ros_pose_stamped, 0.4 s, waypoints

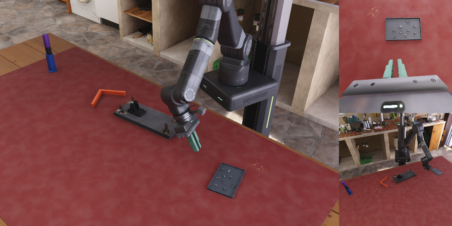R 483 327 72, -21 42 -88, 82 57 8, 12. Base. Camera 1079 1170 971, -40 -70 -59, -87 50 0
pose: {position: {x: 0.4831, y: 0.3275, z: 0.0724}, orientation: {x: -0.439, y: -0.865, z: -0.144, w: 0.194}}
gripper: {position: 0.0122}
base: {forward: 0.0000, left: 0.0000, turn_left: 0.000}

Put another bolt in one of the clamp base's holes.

pose: {position: {x: 0.4874, y: 0.4161, z: 0.0615}, orientation: {x: -0.436, y: -0.773, z: -0.232, w: 0.397}}
base: {forward: -0.0001, left: 0.0002, turn_left: 0.000}
